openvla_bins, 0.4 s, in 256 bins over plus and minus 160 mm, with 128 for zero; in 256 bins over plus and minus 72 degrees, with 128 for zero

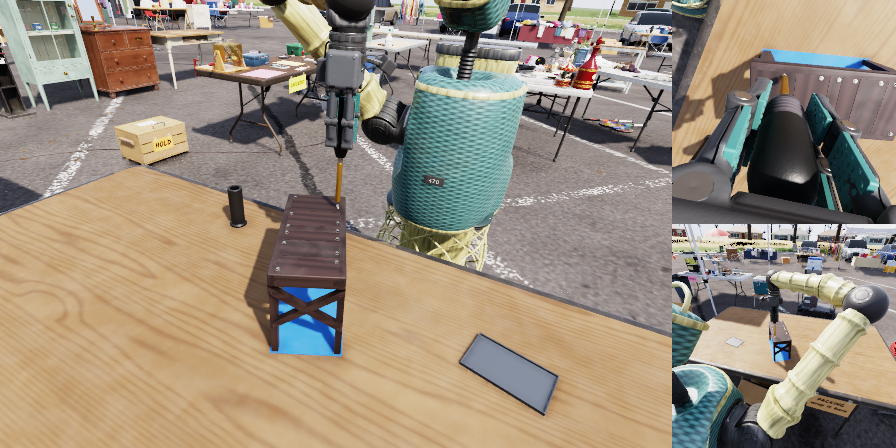R 11 -168 685, -5 85 53, -22 50 -84, 33. Base. Camera 564, 5 -85 -53

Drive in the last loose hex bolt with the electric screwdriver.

128 133 131 128 128 128 53 128 128 128
